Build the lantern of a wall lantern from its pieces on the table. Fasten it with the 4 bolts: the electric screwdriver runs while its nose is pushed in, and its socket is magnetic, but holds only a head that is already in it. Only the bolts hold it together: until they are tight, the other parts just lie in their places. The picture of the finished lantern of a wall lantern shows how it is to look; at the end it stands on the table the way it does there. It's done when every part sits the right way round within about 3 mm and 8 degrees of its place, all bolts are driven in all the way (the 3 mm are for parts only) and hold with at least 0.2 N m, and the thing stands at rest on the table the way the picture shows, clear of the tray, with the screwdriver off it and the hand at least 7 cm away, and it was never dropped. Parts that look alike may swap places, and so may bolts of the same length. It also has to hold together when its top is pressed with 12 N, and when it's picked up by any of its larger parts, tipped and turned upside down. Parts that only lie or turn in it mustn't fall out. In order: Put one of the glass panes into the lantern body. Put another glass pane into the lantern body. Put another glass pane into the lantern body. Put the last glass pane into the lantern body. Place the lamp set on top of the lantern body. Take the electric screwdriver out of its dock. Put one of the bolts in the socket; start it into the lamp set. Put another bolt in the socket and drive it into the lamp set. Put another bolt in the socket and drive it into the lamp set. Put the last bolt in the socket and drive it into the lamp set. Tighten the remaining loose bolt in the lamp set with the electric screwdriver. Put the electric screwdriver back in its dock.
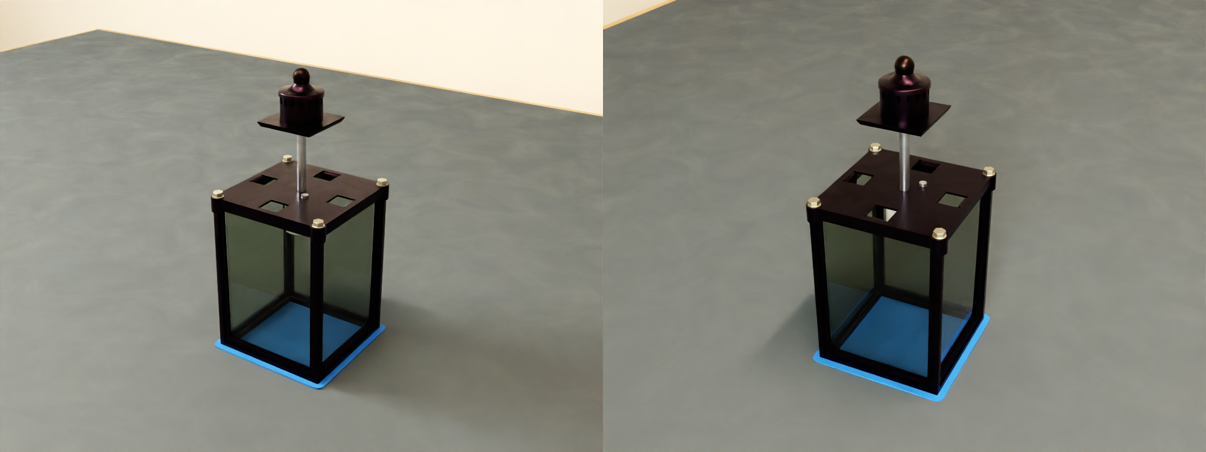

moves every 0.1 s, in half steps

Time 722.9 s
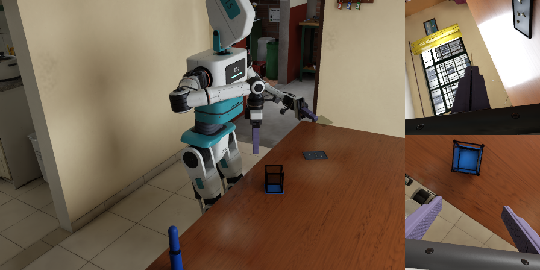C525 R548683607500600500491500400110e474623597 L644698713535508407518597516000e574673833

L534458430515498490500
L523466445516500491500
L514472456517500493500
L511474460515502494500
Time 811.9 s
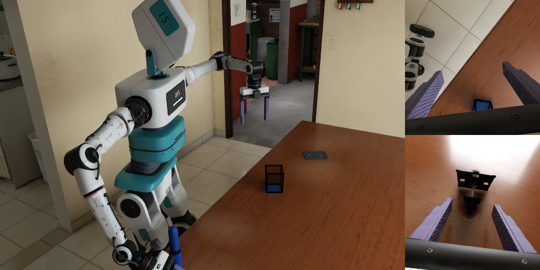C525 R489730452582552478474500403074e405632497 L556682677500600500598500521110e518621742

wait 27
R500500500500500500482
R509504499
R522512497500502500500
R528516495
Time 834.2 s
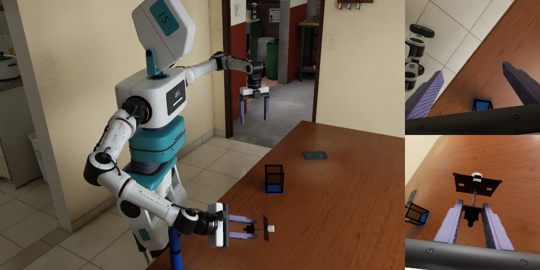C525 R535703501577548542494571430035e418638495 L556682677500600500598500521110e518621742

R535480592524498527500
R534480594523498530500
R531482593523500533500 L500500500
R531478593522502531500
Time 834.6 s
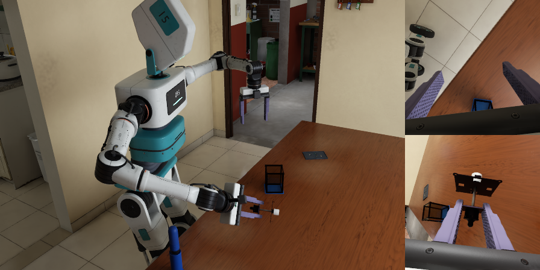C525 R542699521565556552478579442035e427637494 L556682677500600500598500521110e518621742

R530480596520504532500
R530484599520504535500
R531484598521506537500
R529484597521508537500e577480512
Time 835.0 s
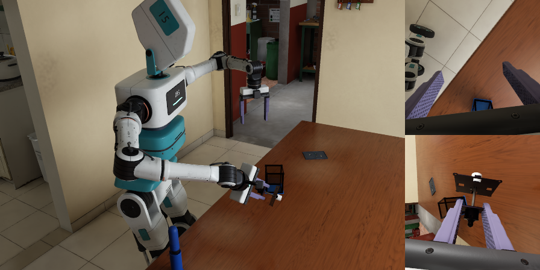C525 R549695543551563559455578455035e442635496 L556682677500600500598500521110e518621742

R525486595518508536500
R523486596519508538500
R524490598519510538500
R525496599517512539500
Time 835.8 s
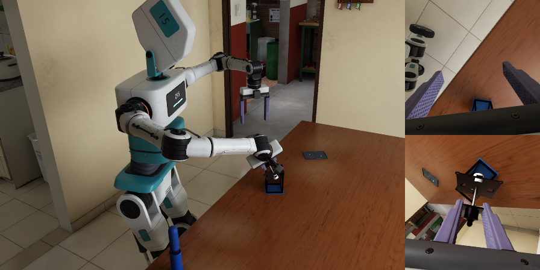C525 R559692587521567571411544486035e477630512 L556682677500600500598500521110e518622741

R530498596520518542500
R534500594519520541500
R532502585519518538500
R529506570517516532500
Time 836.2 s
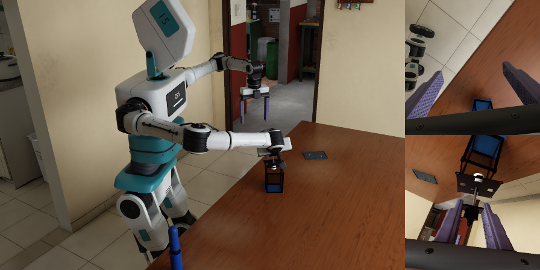C525 R566691607510561578401513502035e491633528 L556682677500600500598500521110e518622741

R519520548512512524500
R511528529506508513500
R506532513503504505500
R503530505
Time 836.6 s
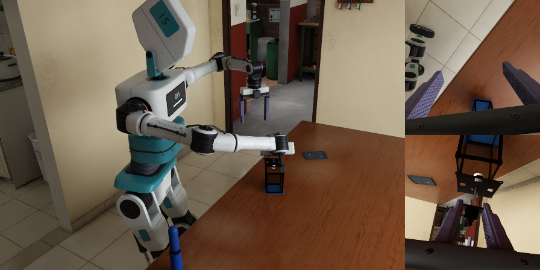C525 R569697615508557582400501509035e495639536 L556682677500600500598500521110e518622741

hold
R500504500
hold
hold
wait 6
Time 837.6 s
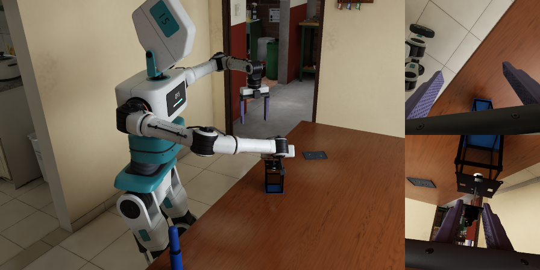C525 R569699615508557582400501509035e495640537 L556682677500600500598500521110e518622741

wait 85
R500502500
R502506499503500500500
R502510496
R504510495503500500500
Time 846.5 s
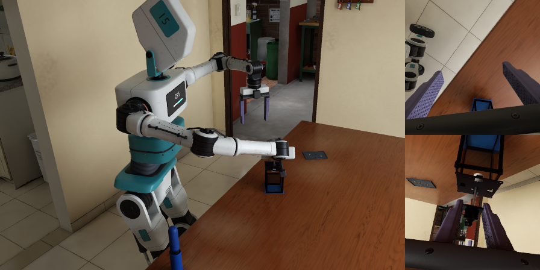C525 R570700614508556582400501509035e495642537 L556682677500600500598500521110e518622741

R502508496503500500500
R502508499503500500500
R502506499
R503504498
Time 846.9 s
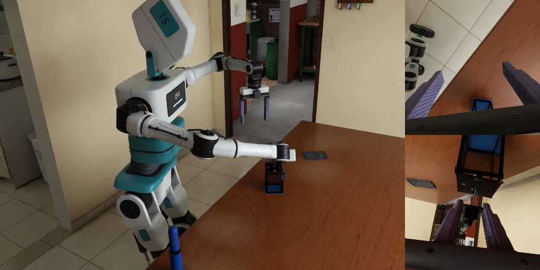C525 R570702614507555583400500509035e496644538 L556682677500600500598500521110e518622741

hold
R500500497499500498500
R500502497496500498500
R500502500495500496500
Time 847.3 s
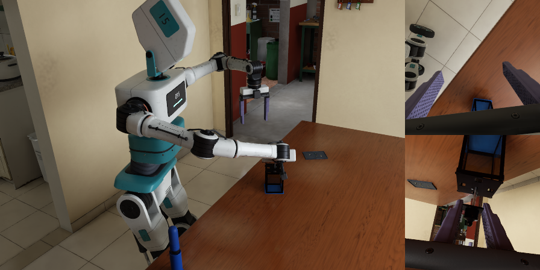C525 R570702613508556582400502509035e496643538 L556682677500600500598500521110e518622741

R500502503494500495500
R498502501494500495500
R498502501495500496500
R498502501
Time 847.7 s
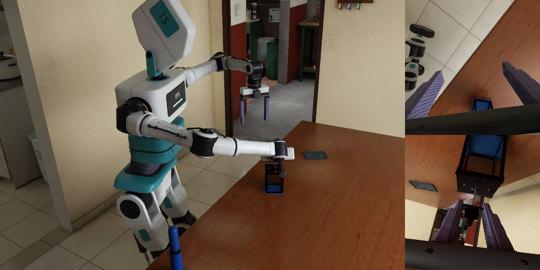C525 R570703614510559580401505509035e495641536 L556682677500600500598500521110e518622741

R500502503499500498500
R500504503499500498500
R498504501
hold
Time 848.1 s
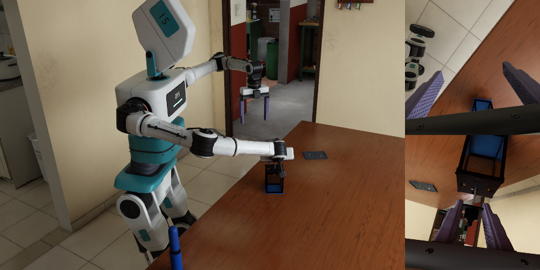C525 R570703614511560580401506509035e495641536 L556682677500600500598500521110e518622741

hold
hold
hold
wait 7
R500500500
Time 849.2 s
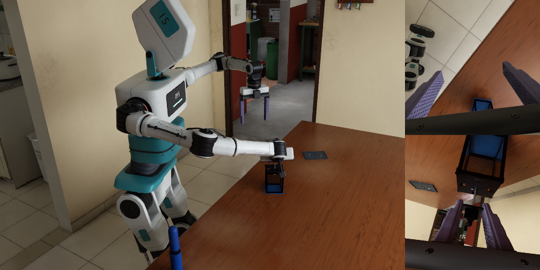C525 R570703614511560580401506509035e495641536 L556682677500600500598500521110e518622741

R499498498
hold
hold
R502500499
hold
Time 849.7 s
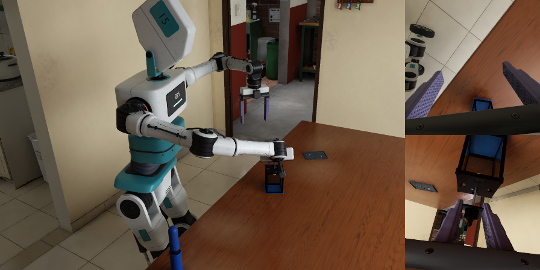C525 R570703614511560580401506509035e495641536 L556682677500600500598500521110e518622741

R500502500
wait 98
R500502500500500500531
hold
hold
hold
hold
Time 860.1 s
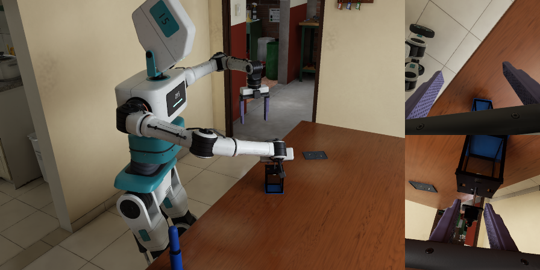C525 R570704614511560579401506509054e495641536 L556682677500600500598500521110e518622741

R501498502
hold
hold
hold
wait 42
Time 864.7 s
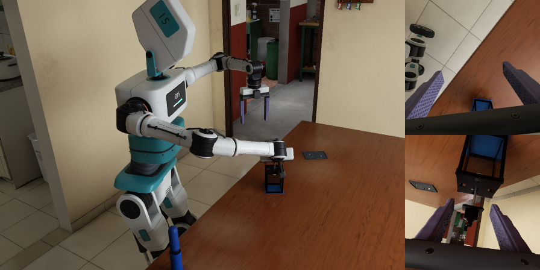C525 R570704614511560580401506509066e495641536 L556682677500600500598500521110e518622741

R499496496
R497488485
R496476473
R494466463
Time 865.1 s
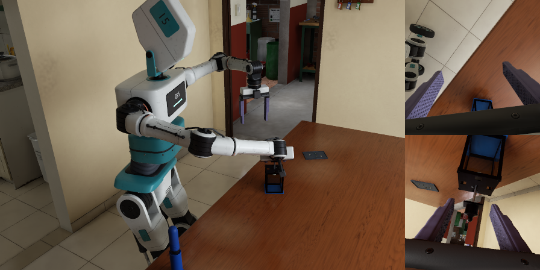C525 R569700610511560579401507509066e494640533 L556682677500600500598500521110e518622741

R489462456
R481464452
R473468448503498500500
R458476439504496499500
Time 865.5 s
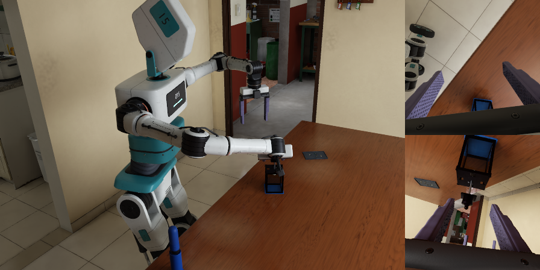C525 R564692599511559580401507508066e489635525 L556682677500600500598500521110e518622742

R446478433504494499500
R439480430502494499500
R438482431497494500500
R436486430493494500500
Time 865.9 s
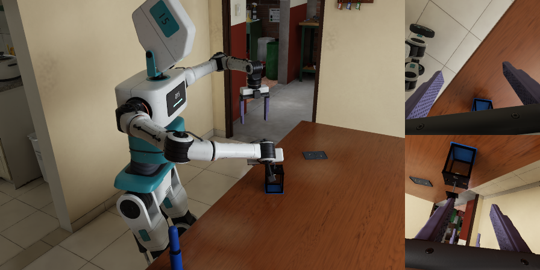C525 R551688583508559580400508505066e476632511 L556682677500600500598500521110e518622742

R436486430487496499500
R436488430480496499500
R435490428474496501500
R437492424465498502500
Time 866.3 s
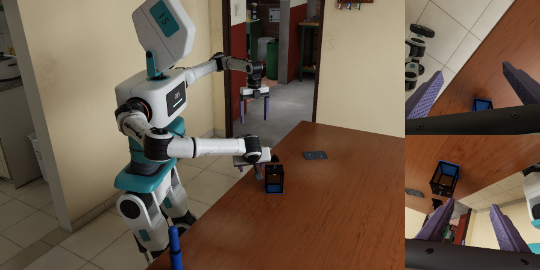C525 R537686567508572569400509501066e462625502 L556682677500600500598500521110e518622742

R437494420458500503500e443444481
R437494420452502504500
R436496418449504507500
R437496417445506509500
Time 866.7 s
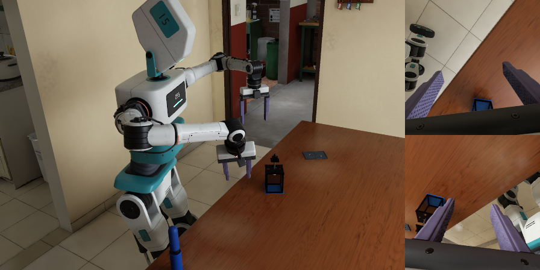C525 R523685549507592539400507501066e449614499 L556682677500600500598500521110e518622741

R441494419446506511500
R450492428452506512500
R459492438461506510500
R470494453470504509500
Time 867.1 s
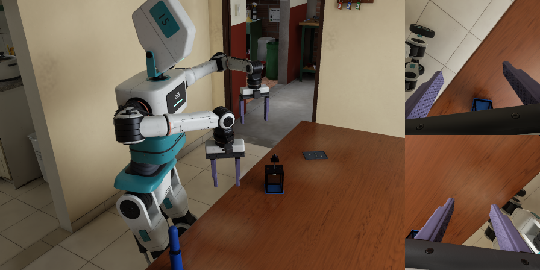C525 R512683534501600508400501504066e443609499 L556682677500600500598500521110e518622741

R480496468479504508500
R490498485
hold
hold
hold
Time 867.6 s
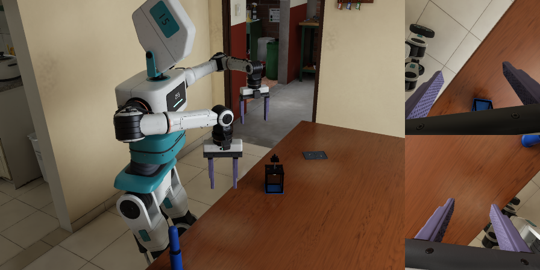C525 R510683532499600501400499506066e444607499 L556682677500600500598500521110e518622741

hold
B500500501
R504500502 L498500504 B500500506
R510500508499496498500 L496500512500496500500 B500500514
R518500515499494498500e521486510 L493500522500494500500 B500500523
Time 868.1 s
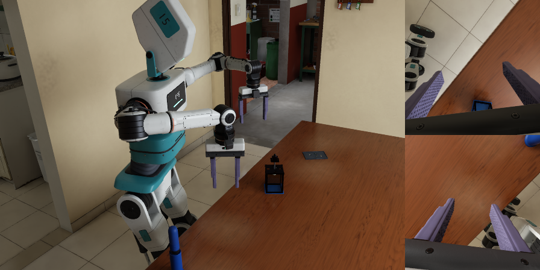C525 R513683534499600501400499503066e447607500 L554682680500600501597500524110e515622744

R524500520500494500500 L489500530500494500500 B500500531
R525498522500494500500 L487500531500494500500 B500500539
R523500523500492500500 L486500529500492500500 B500500546
R520500522500492500500 L485500527500492500500 B500500553
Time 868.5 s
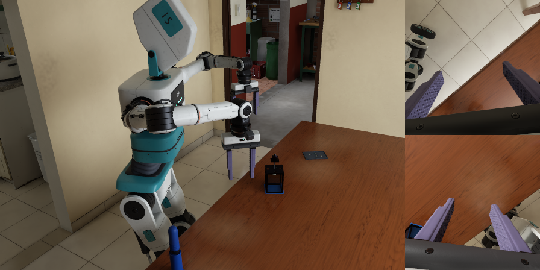C525 R529683549499600500401499486066e469604506 L545682700500600500591500540110e496623757

R519500523500494500500 L484500526501494502500 B500500560
R516500523500494500500 L483500524501494502500 B500500566
R512500521500494500500 L485500520500494500500 B500500570
R510500518500496500500 L486500515500496500500 B500500574
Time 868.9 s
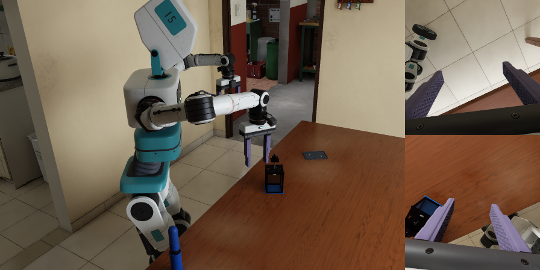C525 R546683575498600500408499462066e498603520 L525682726499600500579500562110e464625768

R509500516500496497500 L486500512500496500500 B500500577
R508500514500496497500 L488500511500496500500 B500500579
R502498510 L490500507 B500500580
R502498506500498500500 L495500503 B500500581
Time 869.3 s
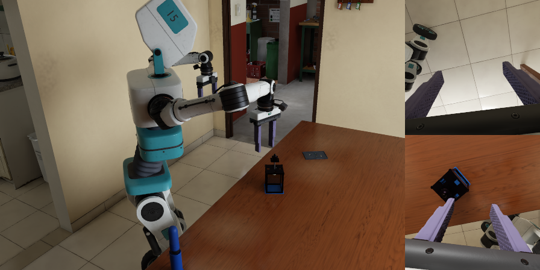C525 R558683607499600500421499439066e525603541 L497682746500600500560500580110e427625772

R502500503 L497500502 B500500580
L500500500 B500500578
R498500497 L503500498 B500500575
R499500491500502500500 L508500497 B500500572
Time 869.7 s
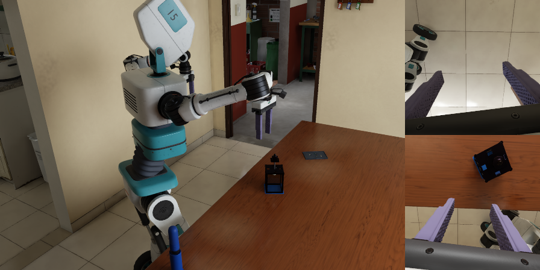C525 R560683638499600499439499421066e544603566 L468682758499600500539500592110e394625766

R501500487500504500500 L512500496500502500500 B500500568
R501500484502504499500 L515500497500504500500 B500500562
R503500481502504499500 L519500496500504500500 B500500556
R504500478500506500500 L521500495500504500500 B500500550
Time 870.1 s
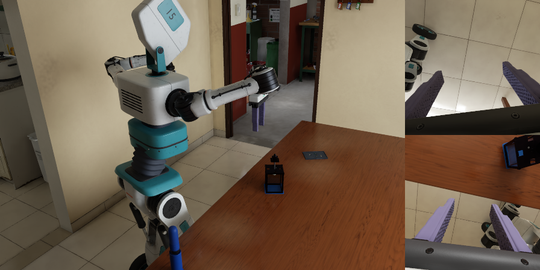C525 R558683659500600500453500412066e555603585 L446682762500600500522500597110e372625757

R506500477500506500500 L524500496500506500500 B500500543
R506500474500506500500 L528500498500506500500 B500500535
R508500470500506500500 L530498498500506500500 B500500526
R509502467500506500500 L533498499500508500500 B500500518
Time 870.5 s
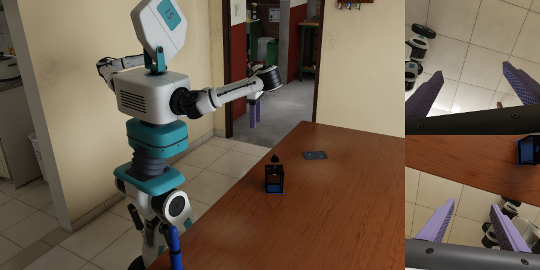C525 R556683667500600500458499409066e559605593 L437682763500600500516500599110e363624752

R509500467500508500500 L535500498500508500500 B500500510
R508500470500508500500 L532500497500506500500 B503500503
R506500474500506500500 L528500498500506500500 B511500499
R506502481498504501500 L522502500 B524500499
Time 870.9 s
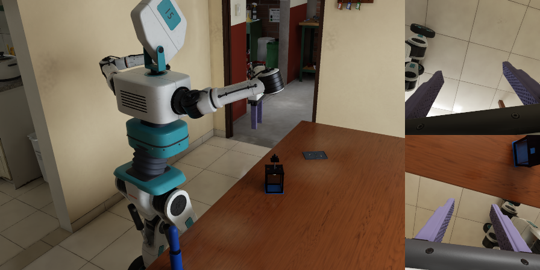C525 R558683663500600500455500411066e561606589 L443681763500600500519500598110e369623755

R506502491 L514502502500502500500 B536500500
R503502500 B546500501
B554500500
B559500500
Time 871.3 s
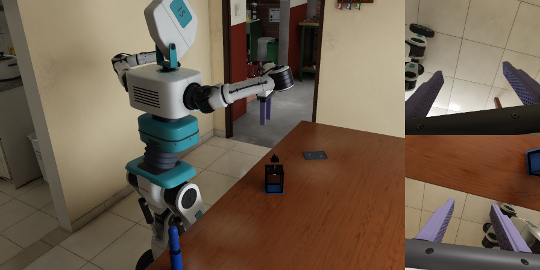C525 R571683676500600499454499411066e574607603 L457681778500600500520500598110e383623770

R503502500 B562500500
B563500500
B561500500
B556500500
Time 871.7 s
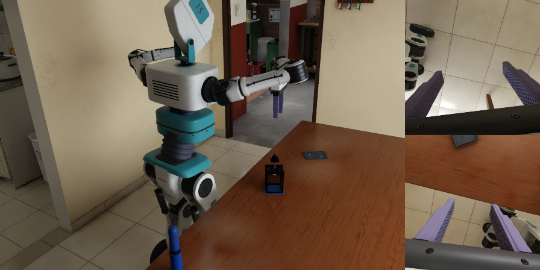C525 R590683697499600499454499411066e593607623 L476682799500600500520500598110e402623791

B549500500
B539500500
B529500500
B517500500
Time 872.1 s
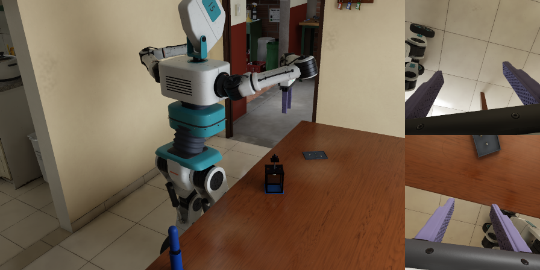C525 R603683711499600499454499411066e605607637 L489682812499600500520501598110e414623804

hold
R498498497 L500498497500502500500 B500500496
R499498488502502499500 L508498497 B499500488
R506500481500506500500 L522502500500504500500e521490505 B500500480
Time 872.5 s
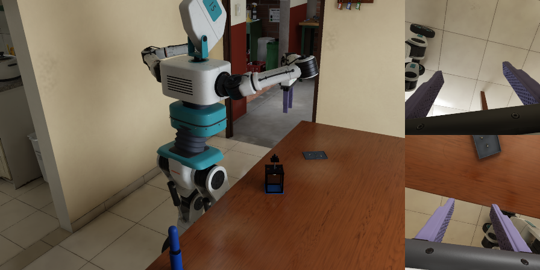C525 R604683709500600499452499412066e605607635 L492681813500600499522501597110e418623806

R507502475501506502500e493502473 L529502497501506502500 B500500474
R503500473501506502500 L528498495501506502500 B501500467
R502498472500506500500 L525498494500506500500 B501500460
R502502472499506498500 L528500495500506500500 B500500454
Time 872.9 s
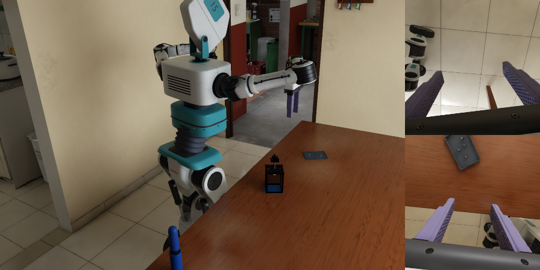C525 R606683690499600500440499420066e598608616 L511682810499600500537501593110e437620813

R502500474500506500500 L527500493502506499500 B500500448
R500500476500506500500 L523500491502506499500 B500500442
R498500477500506500500 L521500492499506498500 B500500437
R498500480498504501500 L519500492 B500500433
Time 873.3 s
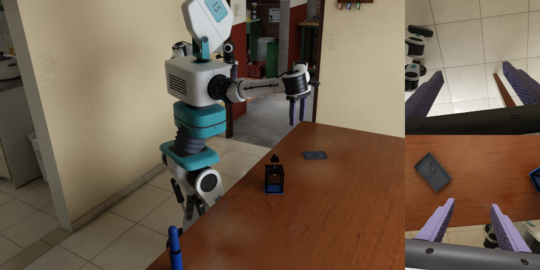C525 R605683663499600500424500435066e581611592 L538682800499600500556501583110e466620818

R496500481498504501500 L518500490500504500500 B500500429
R496500483500504500500 L515500490 B500500426
R494500485500504500500 L513500491502504499500 B500500423
R494500487 L510498493 B500500421
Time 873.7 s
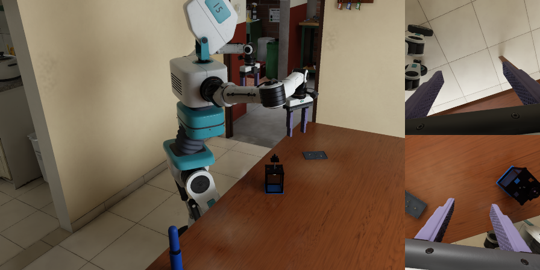C525 R595683632499600501410499457066e555613568 L566682781499600500575501566110e500619817

R495500489498502501500 L507500493500502500500 B500500419
R497500492 L505500494500502500500 B500500418
R498500494500502500500 L504500495 B500500417
R498500497 L503498498 B500500418
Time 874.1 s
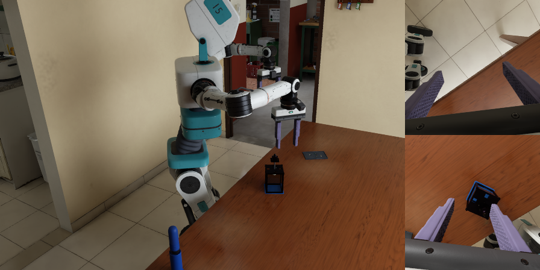C525 R578683603499600501402499482066e522614552 L589682755499600501590501544110e535619806

B500500419
R502500503 L500500503 B500500421
R503500505 L496500505 B500500423
R506500505498498501500 L496500508 B500500426
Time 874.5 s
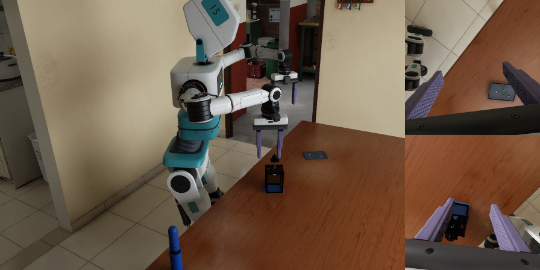C525 R555683581499600501400499507066e489614546 L603682726499600501598501520110e563619789

R508500504 L497500509500498500500 B500500429
R510498508500496500500 L496500512500496500500 B500500433
R513498508 L496500515 B500500438
R516500509500496500500 L497500517499496498500 B500500444
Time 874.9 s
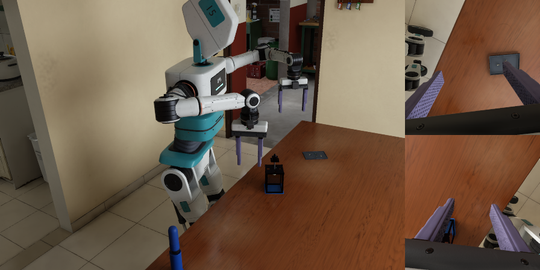C525 R535683569499600501403499525066e463613547 L608682702499600501600501501110e582620772

R517500510500496500500 L499500520 B500500449
R518500509500496500500 L498500521500496500500 B500500455
R520500508500494500500 L496500522500494500500 B500500461
R523500508500494500500 L497500524500494500500 B500500468
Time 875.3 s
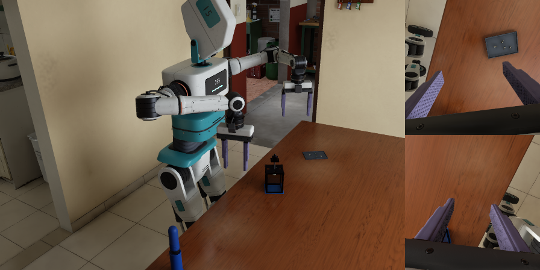C525 R522683564499600501407499535066e449611551 L610682688500600501600500491110e592620761

R524500510500494500500 L499500527500494500500 B500500475
R526500509500494500500 L499500527500494500500 B500500482
R526500509500494500500 L501500529500494500500 B500500489
R527500511500494500500 L501500529500494500500
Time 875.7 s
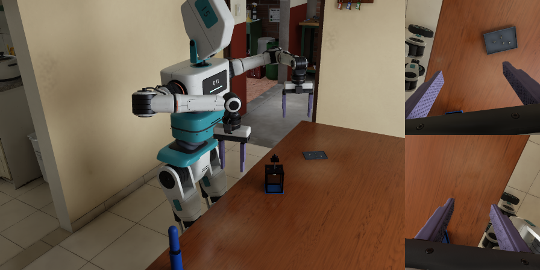C525 R521683563499600501407499537066e447608552 L610682687500600501599500490110e594621760

R526498509499494498500 L499500527501494502500
R519500506 L498500521501496502500
R509500503500498500500 L498500511500498500500
R504500502
